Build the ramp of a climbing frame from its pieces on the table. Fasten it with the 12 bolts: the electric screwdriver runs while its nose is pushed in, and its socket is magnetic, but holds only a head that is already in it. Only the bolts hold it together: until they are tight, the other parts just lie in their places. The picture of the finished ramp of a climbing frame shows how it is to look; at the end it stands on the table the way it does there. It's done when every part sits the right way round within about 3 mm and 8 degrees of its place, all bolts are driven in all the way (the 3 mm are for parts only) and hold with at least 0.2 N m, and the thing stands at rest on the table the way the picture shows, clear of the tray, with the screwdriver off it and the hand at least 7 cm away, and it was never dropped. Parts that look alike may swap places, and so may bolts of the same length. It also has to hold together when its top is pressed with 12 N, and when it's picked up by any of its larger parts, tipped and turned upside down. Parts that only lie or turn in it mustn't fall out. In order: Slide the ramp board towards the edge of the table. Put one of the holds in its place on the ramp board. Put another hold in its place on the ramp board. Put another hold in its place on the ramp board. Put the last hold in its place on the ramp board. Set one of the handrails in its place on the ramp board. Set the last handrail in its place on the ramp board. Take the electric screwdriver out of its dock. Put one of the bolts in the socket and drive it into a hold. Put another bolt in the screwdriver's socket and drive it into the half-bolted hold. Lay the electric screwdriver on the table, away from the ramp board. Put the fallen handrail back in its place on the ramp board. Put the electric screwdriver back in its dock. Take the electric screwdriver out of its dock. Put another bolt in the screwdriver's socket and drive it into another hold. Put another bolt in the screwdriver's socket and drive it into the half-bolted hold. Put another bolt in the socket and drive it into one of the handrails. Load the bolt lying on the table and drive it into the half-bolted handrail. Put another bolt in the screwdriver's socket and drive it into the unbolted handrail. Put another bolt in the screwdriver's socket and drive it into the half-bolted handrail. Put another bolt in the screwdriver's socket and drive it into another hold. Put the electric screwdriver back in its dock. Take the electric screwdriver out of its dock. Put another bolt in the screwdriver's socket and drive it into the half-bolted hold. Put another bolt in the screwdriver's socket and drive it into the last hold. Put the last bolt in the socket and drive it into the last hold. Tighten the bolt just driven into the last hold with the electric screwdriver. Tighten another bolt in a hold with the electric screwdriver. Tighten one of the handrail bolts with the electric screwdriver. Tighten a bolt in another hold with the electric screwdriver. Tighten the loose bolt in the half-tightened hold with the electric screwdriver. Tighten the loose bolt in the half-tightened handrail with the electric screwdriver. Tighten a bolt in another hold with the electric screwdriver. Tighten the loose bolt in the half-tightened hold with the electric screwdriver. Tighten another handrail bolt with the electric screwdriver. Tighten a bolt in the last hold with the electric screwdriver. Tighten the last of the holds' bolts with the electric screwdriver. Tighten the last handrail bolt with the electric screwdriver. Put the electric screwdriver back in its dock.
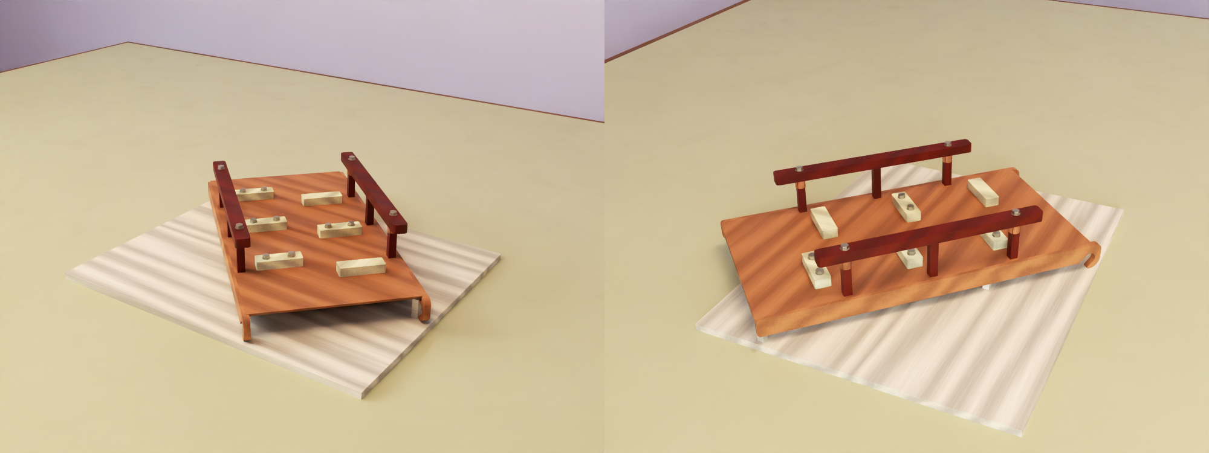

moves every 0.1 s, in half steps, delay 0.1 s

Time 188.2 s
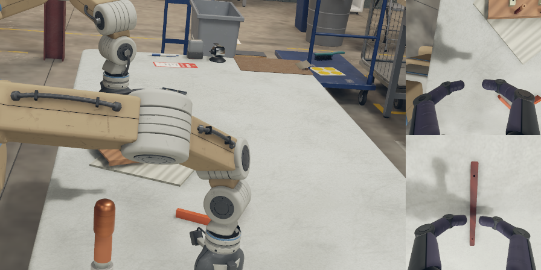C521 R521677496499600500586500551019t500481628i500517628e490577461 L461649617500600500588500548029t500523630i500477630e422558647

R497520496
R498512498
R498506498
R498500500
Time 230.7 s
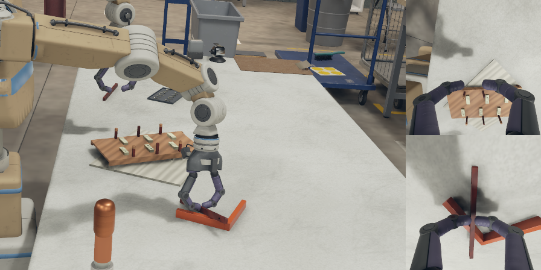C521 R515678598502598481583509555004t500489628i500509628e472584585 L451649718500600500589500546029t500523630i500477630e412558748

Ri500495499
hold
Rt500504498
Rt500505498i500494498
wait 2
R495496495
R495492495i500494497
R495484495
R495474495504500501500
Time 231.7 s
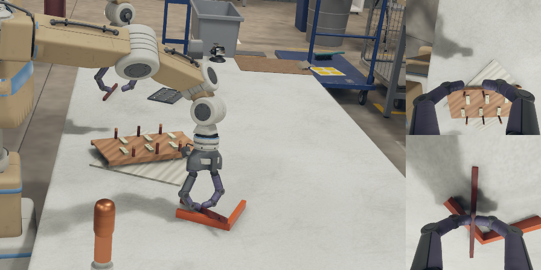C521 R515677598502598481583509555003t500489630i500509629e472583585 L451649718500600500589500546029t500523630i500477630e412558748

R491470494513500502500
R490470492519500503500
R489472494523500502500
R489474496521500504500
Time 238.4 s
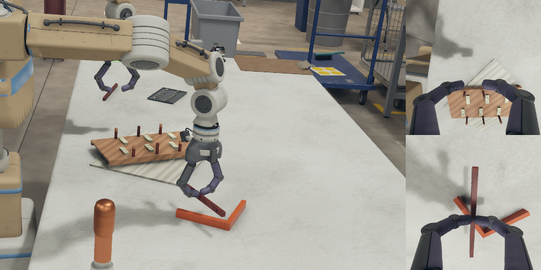C521 R513668597500600500583500556003t500490630i500509629e478573564 L451649718500600500589500546029t500523630i500477630e412558748

Ri500494497
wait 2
R495498497
R491498496
R482498493
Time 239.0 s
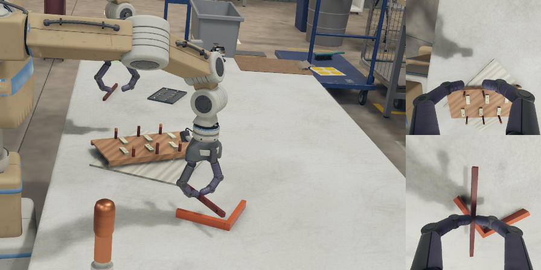C521 R513669597500600500583500556003t500490630i500509630e478573564 L451649718500600500589500546029t500523630i500477630e412558748

R463496489
R446498484
R435500480
R431504479
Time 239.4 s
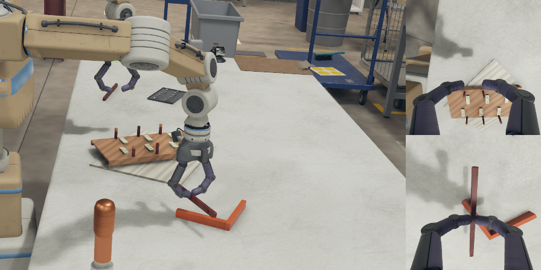C521 R509668596500600500583500556003t500490630i500509630e478572558 L451649718500600500589500546029t500523630i500477630e412558748

R431506479
R437510479
R452522485
R466532490
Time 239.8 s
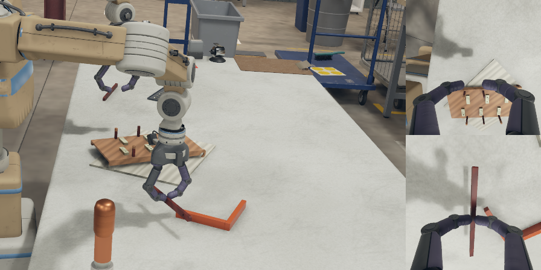C521 R495670592500600500583500556003t500490630i500509630e478573548 L451649718500600500589500546029t500523630i500477630e412558748

R476538492t500504498i500496499
R480538494i500496498
R487530494t500504497i500494497
R493520497t500505497i500493496
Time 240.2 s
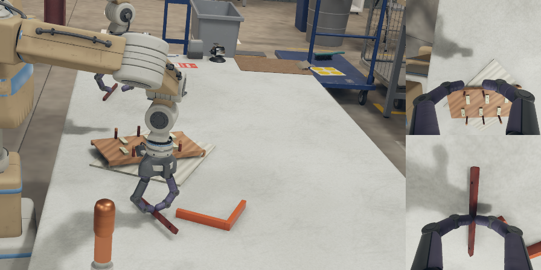C521 R488678590500600500583500556002t500491629i500509630e477578547 L451649718500600500589500546029t500523630i500477630e412558748

R498510498i500492496
Rt500504498i500493496
hold
Rt500503499i500495497
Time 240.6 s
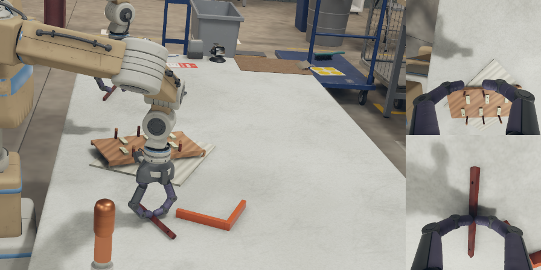C521 R487681590500600500583500556002t500491628i500510630e477580547 L451649718500600500589500546029t500523630i500477630e412558748

Rt500501500i500498499
Rt500499500i500501500
Rt500498500i500502500
Ri500501500
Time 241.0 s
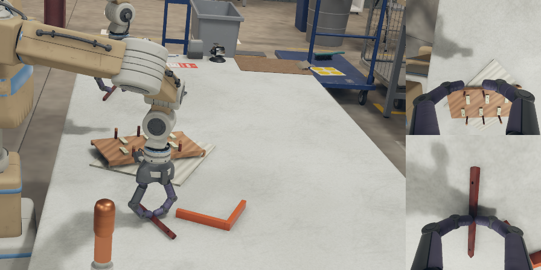C521 R488681590500600500583500556002t500491628i500510630e477580547 L451649718500600500589500546029t500523630i500477630e412558748

Rt500496501i500503501
R498500498t500495501i500504500
Rt500495501
Rt500496501i500502500
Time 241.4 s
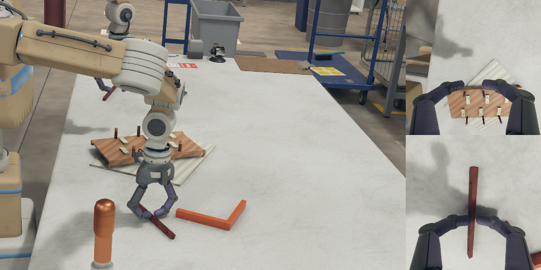C521 R487681590500600500583500556008t500488628i500512630e477580547 L451649718500600500589500546029t500523630i500477630e412558748

Rt500499501
Rt500497501i500504500
Rt500497501
hold
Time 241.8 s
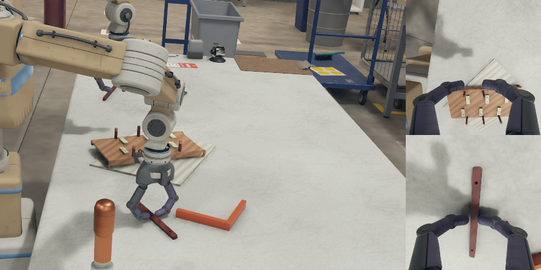C521 R487681590500600500583500556016t500484629i500516630e477580547 L451649718500600500589500546029t500523630i500477630e412558748

hold
Rt500496500i500503500
hold
hold
hold
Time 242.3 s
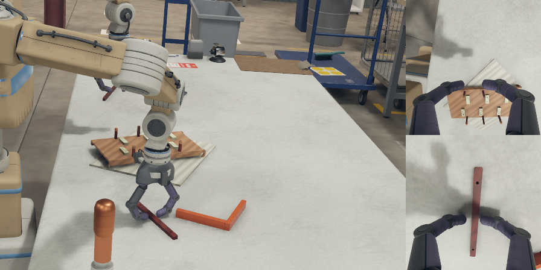C521 R487681590500600500583500556024t500479630i500520630e477580547 L451649718500600500589500546029t500523630i500477630e412558748

Rt500498500i500503500
R498492500
R498484500t500497500i500504500
R498474498
R498466498
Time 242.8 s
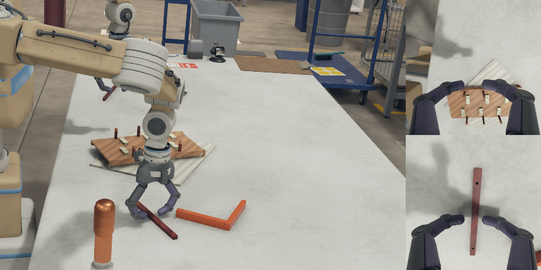C521 R488680590500600500583500556030t500476630i500523630e477580547 L451649718500600500589500546029t500523630i500477630e412558748

R498460500
R498460500
R498466498
R498476498
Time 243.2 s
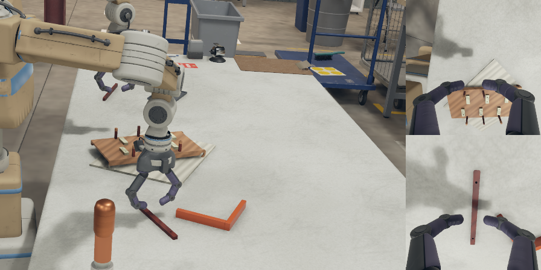C521 R488674590500600500583500556033t500475630i500525630e477575545 L451649718500600500589500546029t500523630i500477630e412558748

hold
hold
hold
hold
hold
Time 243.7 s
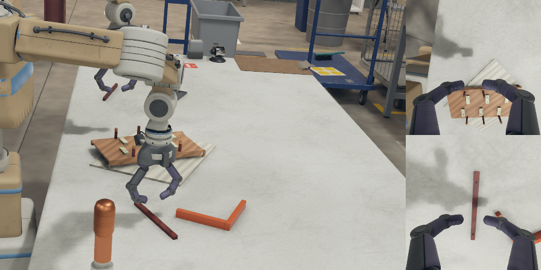C521 R488670590500600500583500556033t500475630i500525630e477574545 L451649718500600500589500546029t500523630i500477630e412558748

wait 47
Rt500502500i500499500
R500500498t500503500
R499504496t500505499i500495498
R503518493t500505498i500493497
R509534492500502500500
R509540492t500503500i500495499
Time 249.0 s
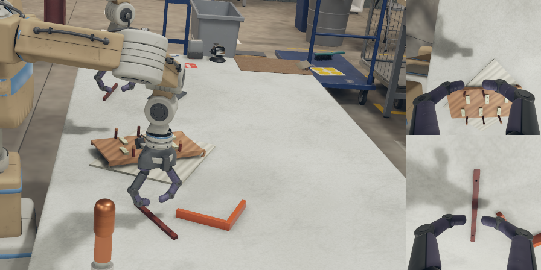C521 R488672590500600500583500556025t500480629i500521629e477575545 L451649718500600500589500546029t500523630i500477630e412558748

R505538493t500503500e500520510
R501528496t500503500i500497500
R498522500t500497502i500503503
R498516500
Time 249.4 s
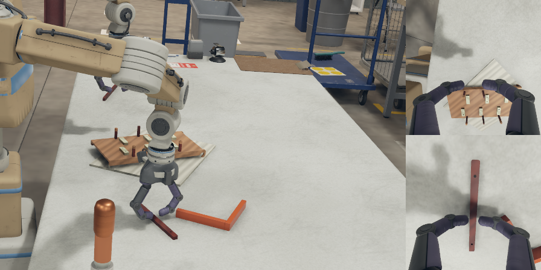C521 R489681588499600500583501556015t500484628i500516628e477579546 L451649718500600500589500546029t500523630i500477630e412557748

R498510500
hold
Ri500502501
Rt500498501i500503501
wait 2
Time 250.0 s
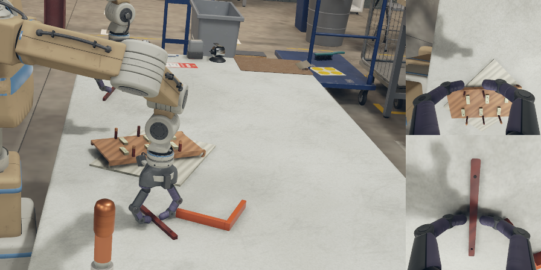C521 R489683589500600500583500556021t500480629i500518630e477581547 L451649718500600500589500546029t500523630i500477630e412557748

Rt500498501i500504501
Ri500504502
Ri500505502
Rt500498502
hold
Rt500500501i500501501
Rt500503499i500497499
R500502498t500505498i500493497
hold
Rt500503499i500495498
Rt500502501i500497500
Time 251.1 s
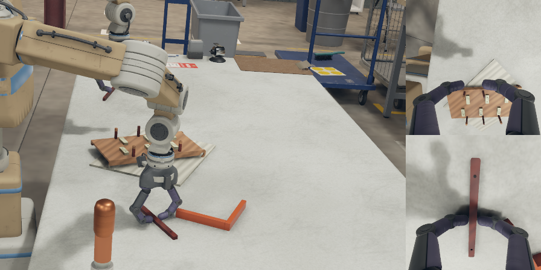C521 R490683589500600500583500556014t500484628i500515628e477581547 L451649718500600500589500546029t500523630i500477630e412557748

Rt500502500i500497500
Rt500503500i500497500
R498500498t500503500i500496499
Rt500504500i500496499
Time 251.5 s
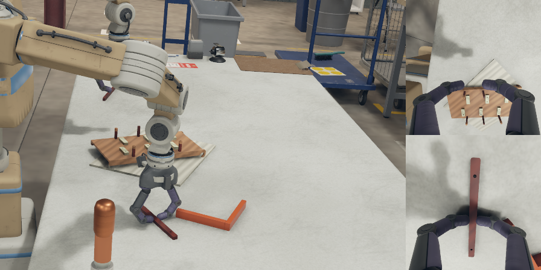C521 R490683589499600500583500555009t500486628i500512628e477581547 L451649718500600500589500546029t500523630i500477630e412557748

Ri500495499
hold
R498502498i500494498
hold
R498500498
R498496498
R498494498
R498490498t500504499
R498480500i500494497
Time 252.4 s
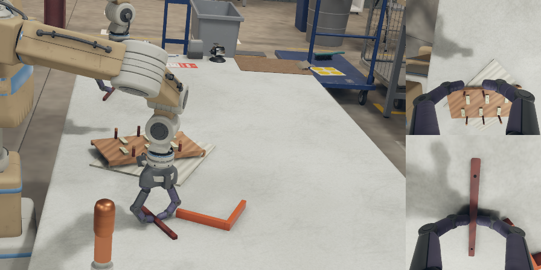C521 R489683589499600500583500556008t500487629i500512629e477581547 L451649718500600500589500546029t500523630i500477630e412557748

R498464500i500493497
R498446500
R498428500
R496418499
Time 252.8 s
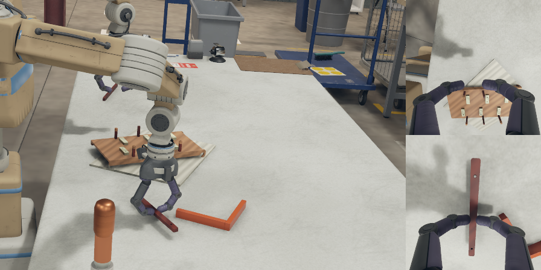C521 R489678589500600500583500555008t500487629i500512629e477577545 L451649718500600500589500546029t500523630i500477630e412557748

R495418497e497446493
R496430499
R498452498
R498478498
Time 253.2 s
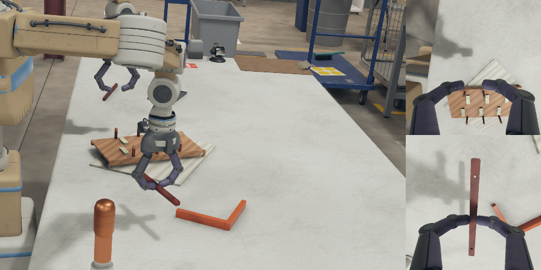C521 R489660589500600501583500556008t500487629i500511629e477566542 L451649718500600500589500546029t500523630i500477630e412556748

R498488498
hold
hold
hold
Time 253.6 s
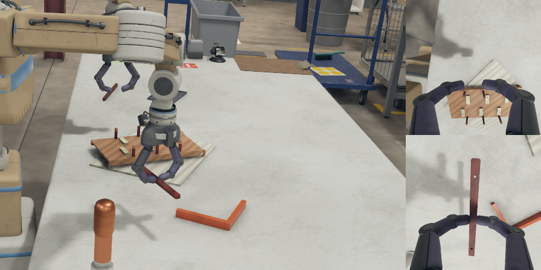C521 R489658589500600500583500555008t500487629i500511629e476565542 L451649718500600500589500546029t500523630i500477630e412557748

hold
hold
hold
hold
R498496500
hold
hold
hold
hold
R498498498
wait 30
B500501500
B501507500
B503519500
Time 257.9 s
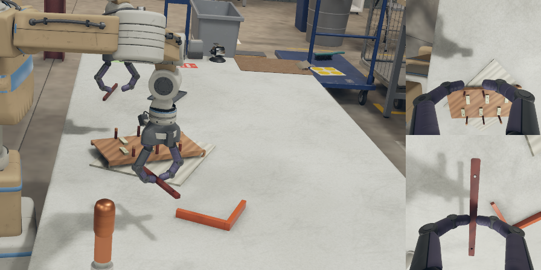C521 R489657589500600500583500555008t500487629i500511629e476565542 L451649718500600500589500546029t500523630i500477630e412557748

B505534501
B507547502
B508555502
B509558502
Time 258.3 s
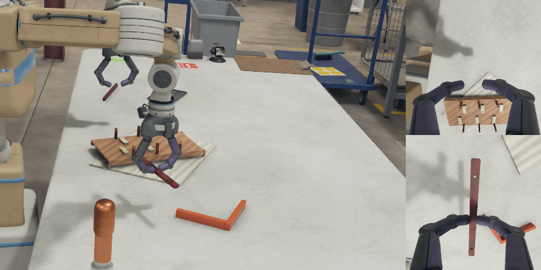C521 R487657605500600500583500556008t500487629i500511629e475565556 L448649733500600500588500547029t500523630i500477630e410557761

B508555502
B507548502
B505535502
B503518501
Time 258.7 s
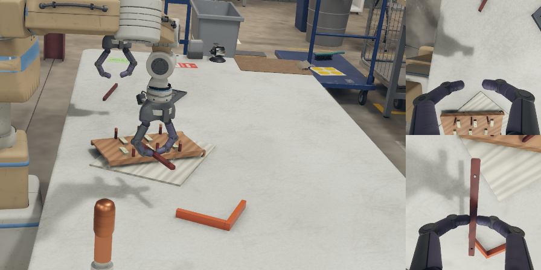C521 R484657627500600500583501556008t500487629i500511629e473565578 L445650756500600500588500547029t500523630i500477630e407557783

hold
hold
hold
hold
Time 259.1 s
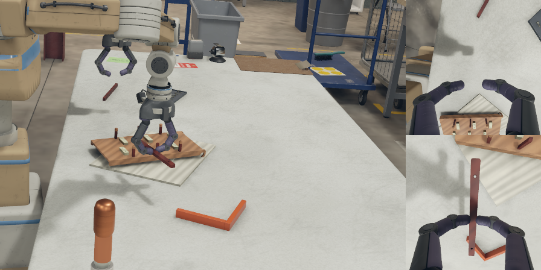C521 R484658628499600500583500556008t500487629i500511629e472565582 L445649757500600500588500547029t500523630i500477630e407557787

hold
hold
hold
hold
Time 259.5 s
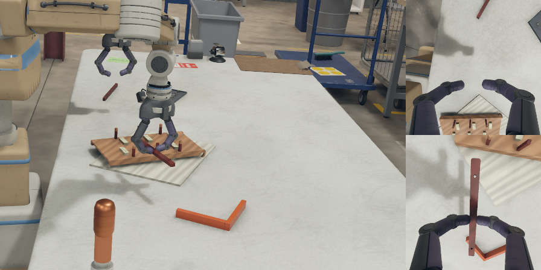C521 R484657629500600500583500556008t500487629i500511629e472565583 L445649758500600500588500547029t500523630i500477630e406557788

hold
hold
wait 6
R498498502500496500500
R498498513500486500500
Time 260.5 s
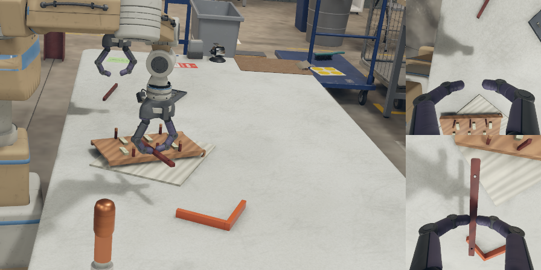C521 R484657629500600500583500556008t500487629i500511629e472565582 L445649758500600500588500547029t500523630i500477630e406557787

R497498529500470500500
R497500549500448500500
R499502569500426500500
R499502582502412500500
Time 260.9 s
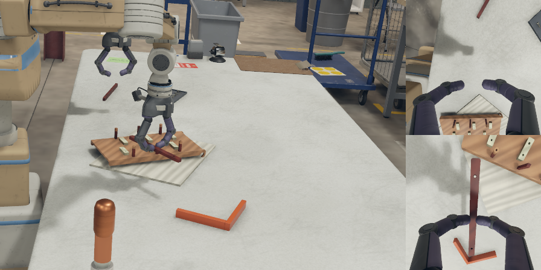C521 R484658636499600500564501577008t500487629i500511629e473565588 L445649758500600500588500547029t500523630i500477630e406557787

R498500588502404500500e495490593
R497500590502402498500
R498502588502404498500
R497506582502412500500
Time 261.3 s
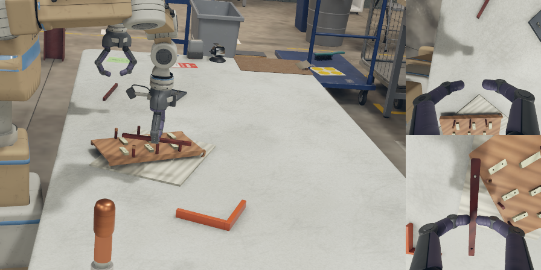C521 R485659652499600500510500599008t500487629i500511629e473563607 L445649758500600500588500547029t500523630i500477630e406557787

R496510566502428500500
R495514548502446498500
R496516523502470498500
R498514509500486500500
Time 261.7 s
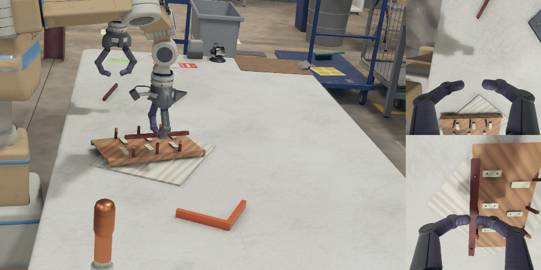C521 R484661667499600500459500591008t500487629i500511629e469564622 L445649758500600500588500547029t500523630i500477630e406557787

R498508500
R498502498
R498500498502500498500
hold
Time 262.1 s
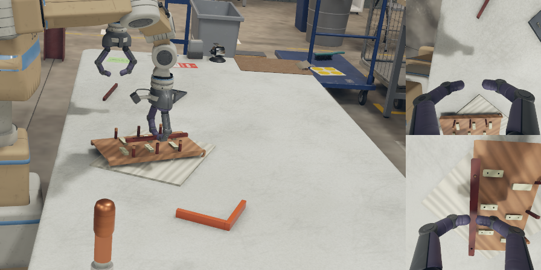C521 R484664668499600499453500588008t500487629i500511629e468566624 L445649758500600500588500547029t500523630i500477630e406557787

hold
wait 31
R498500498
R498504498
R498510500
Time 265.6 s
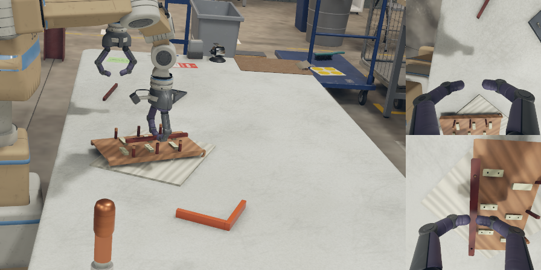C521 R484664668500600500453500588008t500487629i500511629e468566624 L445649758500600500588500547029t500523630i500477630e406557787

R498514502
R498512500
R498506498
R499502496i500493496
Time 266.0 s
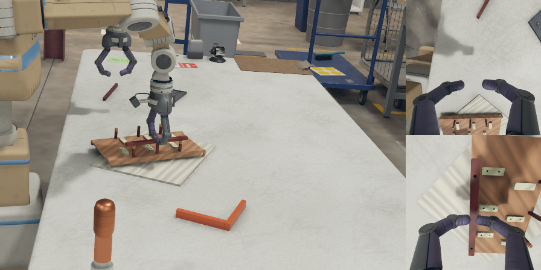C521 R484667669500600500453500588008t500487629i500511629e468568625 L445649758500600500588500547029t500523630i500477630e406557787

hold
hold
hold
hold
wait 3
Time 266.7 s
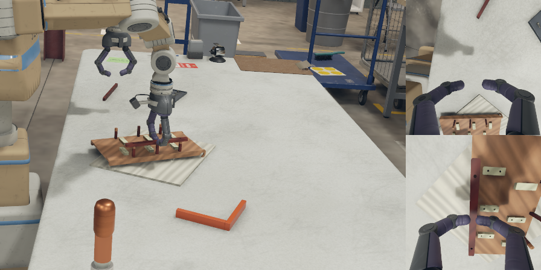C521 R485667669500600500453500588008t500487629i500511629e468569625 L445649758500600500588500547029t500523630i500477630e406557787

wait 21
R497496496
hold
R498496498
Re496496509
R496498499
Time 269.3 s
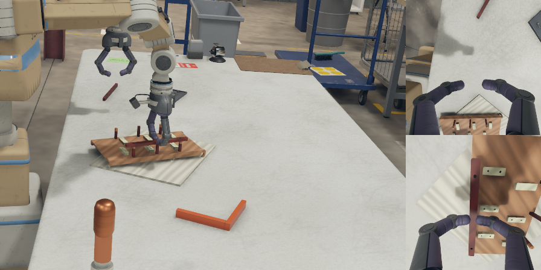C521 R484667669500600500453500588008t500487629i500511629e468569625 L445649758500600500588500547029t500523630i500477630e406557787

hold
R497500496
Rt500505498
hold
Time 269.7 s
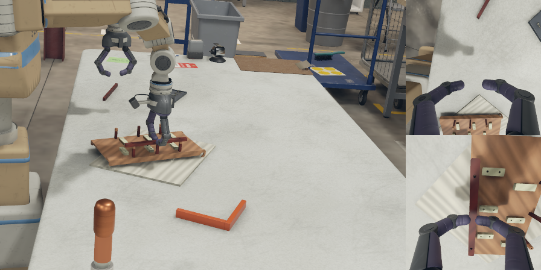C521 R484667669500600500453500588007t500487629i500511629e468568625 L445649758500600500588500547029t500523630i500477630e406556787

hold
Ri500493497
hold
hold
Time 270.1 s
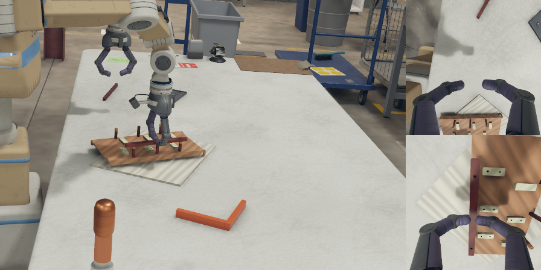C521 R484667669500600500453500588007t500487630i500511629e468568625 L445649758500600500588500547029t500523630i500477630e406556787

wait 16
Rt500505497
hold
hold
hold
hold
hold
hold
hold
hold
Rt500503498i500496498
Rt500501500i500499500
Rt500498500i500502500
Rt500496500i500504500
hold
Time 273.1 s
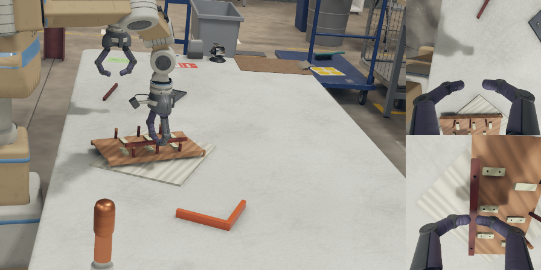C521 R484667669500600500453500588007t500487630i500511630e468568625 L445649758500600500588500547029t500523630i500477630e406556787

hold
R498498498t500497500i500504501
hold
Ri500503501
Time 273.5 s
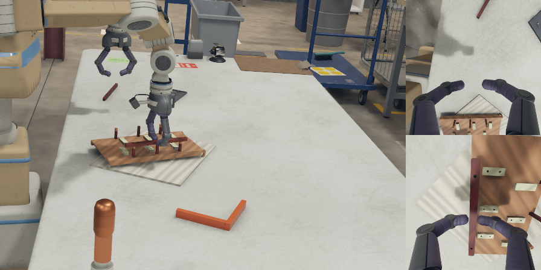C521 R484667669500600500453500588016t500483630i500515630e468568625 L445649758500600500588500547029t500523630i500477630e406556787

hold
Rt500497500i500504500
hold
hold
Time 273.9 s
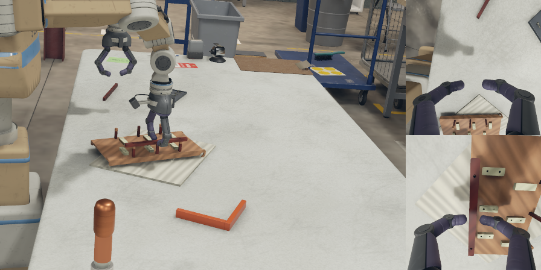C521 R484667669500600500453500588023t500480630i500519630e468568626 L445649758500600500588500547029t500523630i500477630e406556787

hold
Rt500499500i500501500
R499492496
R499486496t500498500i500502500
R498476498
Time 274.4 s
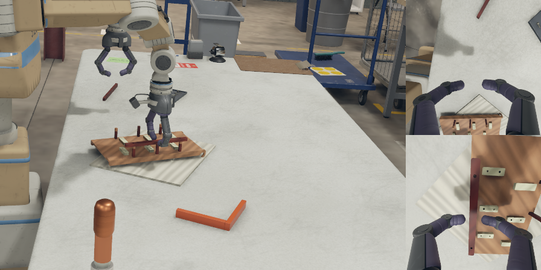C521 R484667669500600500453500588027t500478630i500521630e468568625 L445649758500600500588500547029t500523630i500477630e406556787

R498470498
R498468498
R497470496
R497476496
